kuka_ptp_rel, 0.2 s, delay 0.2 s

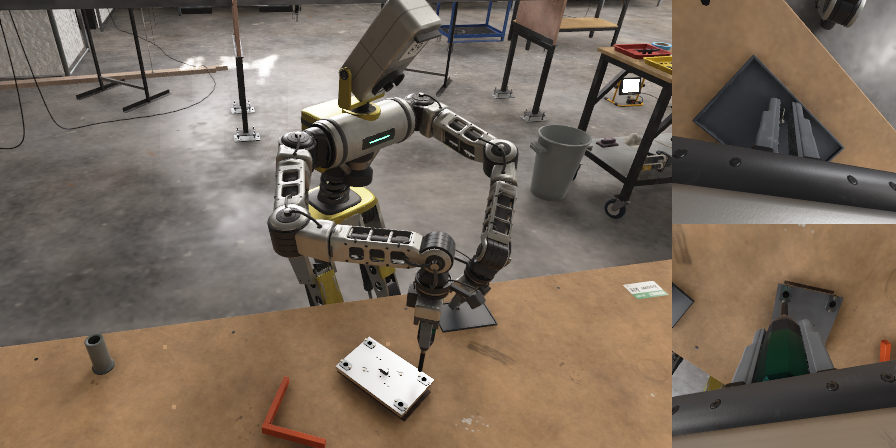R joints 84 43 -79 77 84 -94 2, 535 -264 168, 3 2 -100, 53 -85 0, 35. L joints 84 3 -114 62 113 -75 -123, 433 -2 22, -31 -2 -95, -6 100 0, 11. Torso joints 378. Base. Camera 944 -883 925, -62 55 -57, 65 76 2

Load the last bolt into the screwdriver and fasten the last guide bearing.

R: PTP_REL {A1 0.03, A2 -0.13, A3 0.02, A4 -0.08, A5 0.00, A6 -0.05, A7 0.05}
R: GRIP(24.9)
L: PTP_REL {A1 -0.02, A2 -0.03, A3 0.01, A4 -0.07, A5 0.00, A6 -0.02, A7 -0.03}
